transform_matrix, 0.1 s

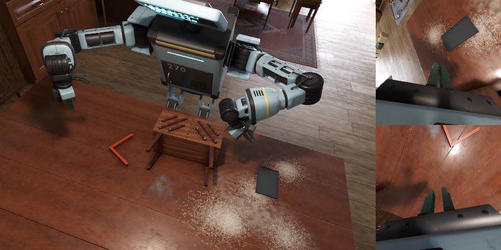R 526 -365 241, 0 0 -100, 67 74 0, 18. L 349 374 181, -21 60 -77, 61 -54 -59, 6. Base. Camera 1159 258 1019, -67 -14 -73, -30 95 9
right matrix: -0.739 0.674 0.005 0.526 0.674 0.739 -0.003 -0.365 -0.006 0.001 -1.000 0.241; gripper: 0.018
left matrix: 0.767 0.606 -0.212 0.349 0.592 -0.539 0.600 0.374 0.249 -0.586 -0.771 0.181; gripper: 0.006
base: 0.000 0.000 0.000

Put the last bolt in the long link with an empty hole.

right matrix: -0.739 0.673 -0.003 0.524 0.673 0.739 -0.005 -0.366 -0.001 -0.006 -1.000 0.236
left matrix: 0.895 0.361 -0.261 0.344 0.445 -0.693 0.567 0.337 0.024 -0.624 -0.781 0.203; gripper: 0.000
